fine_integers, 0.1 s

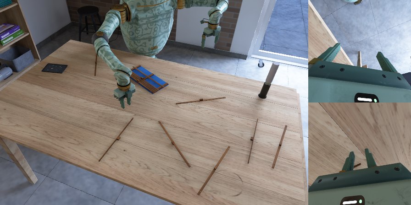R 612 -467 51, 0 -1 -100, -22 98 -1, 32. L 439 279 133, 0 0 -100, 0 100 0, 110. Base. Camera 1500 -835 948, -62 39 -68, 52 85 1
61243,-46677,5095,-3402,31214,-94,3168,43879,27920,13271,32,-31374,-29,11000,0,0,0

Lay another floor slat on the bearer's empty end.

61227,-46650,5124,-3401,31212,-100,3168,43856,27949,13269,32,-31375,-24,11000,1402,1054,59
